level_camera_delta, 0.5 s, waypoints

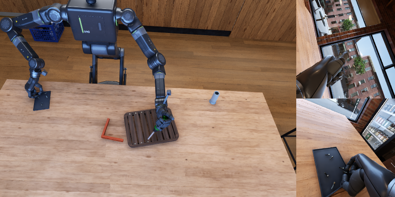R -678 1121 847, 16 98 -14, -61 -1 -79, 3, tips 18 33 106, 19 60 107, 7 43 74, -10 40 66, -22 40 59. L 91 863 516, -61 -48 -63, -71 -2 70, 0, tips 65 -95 79, 22 -36 70, 5 -33 68, -11 -28 62, -28 -39 73. Base. Camera 1881, 4 79 61, 100 -6 0

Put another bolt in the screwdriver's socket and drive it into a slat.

R500505501500500500497t501507497i501495498m500500497r500500497l501500497 L499498500500500500500t499499500i501497495m500496494r499497496l500500497 B500500500
